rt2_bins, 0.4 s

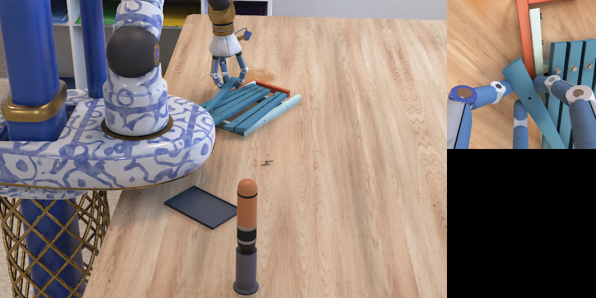R 232 491 43, 9 -2 -100, 30 -95 4, 26, tips 0 -19 146, 21 12 147, -17 8 146. Base. Camera 354 -1466 903, -6 87 -48, 100 7 0

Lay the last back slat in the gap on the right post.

0 128 128 128 128 128 128 238 128 132 127 122 123 124 134 126 126 128 128 128
